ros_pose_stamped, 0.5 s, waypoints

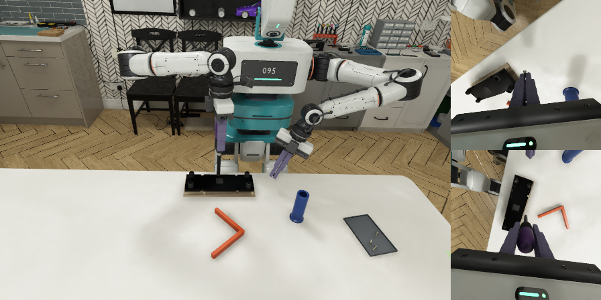R 400 -180 243, 0 0 -100, 99 17 0, 31. L 348 29 72, 10 -37 -92, 42 86 -30, 3. Base. Camera 1098 -203 718, -81 5 -58, 3 100 4
right_pose: {position: {x: 0.3997, y: -0.1797, z: 0.2428}, orientation: {x: 0.645, y: 0.765, z: 0.000, w: 0.001}}
right_gripper: {position: 0.0310}
left_pose: {position: {x: 0.3479, y: 0.0287, z: 0.0724}, orientation: {x: 0.205, y: 0.959, z: -0.175, w: 0.088}}
left_gripper: {position: 0.0028}
base: {forward: 0.0000, left: 0.0000, turn_left: 0.000}

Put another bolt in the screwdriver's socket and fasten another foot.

right_pose: {position: {x: 0.3993, y: -0.1708, z: 0.2443}, orientation: {x: 0.616, y: 0.787, z: 0.000, w: 0.001}}
right_gripper: {position: 0.0208}
left_pose: {position: {x: 0.3479, y: 0.0290, z: 0.0723}, orientation: {x: -0.137, y: 0.926, z: -0.351, w: 0.039}}
left_gripper: {position: 0.0000}
